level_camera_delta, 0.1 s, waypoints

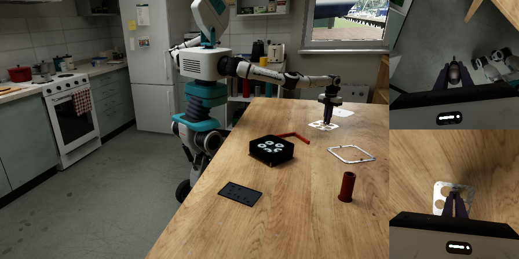R 785 633 1530, 0 100 0, 51 0 -86, 7. L 109 390 2233, 1 100 1, 39 0 -92, 29. Base. Camera 650, -2 39 92, 100 5 0

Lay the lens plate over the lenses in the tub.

R500482500500500500494 L499499500500500500471
